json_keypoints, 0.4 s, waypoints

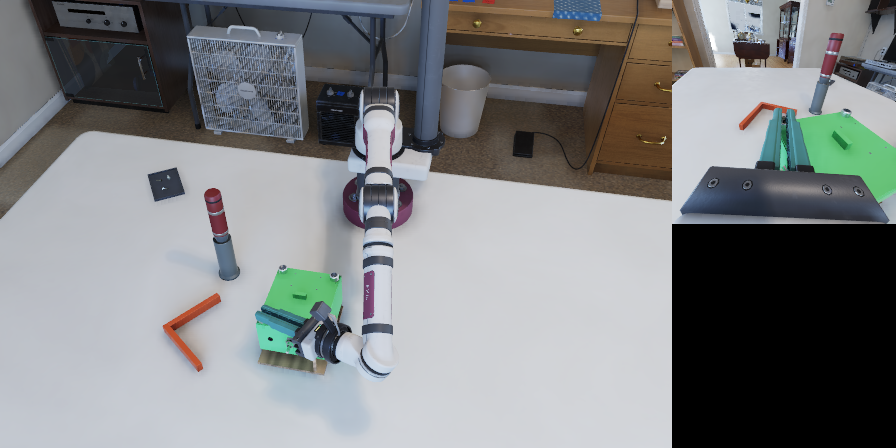R 471 -120 884, -34 -93 -17, -94 34 -1, 6. Camera 1150 214 1787, -71 -20 -68, -24 97 -3
{"arm": {"points": [511.2, -8.8, 903.8, 483.1, -124.4, 883.8, 458.5, -115.5, 883.6]}}

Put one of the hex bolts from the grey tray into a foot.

{"arm": {"points": [511.0, -8.8, 903.6, 489.9, -127.0, 883.5, 451.2, -112.9, 883.3]}}
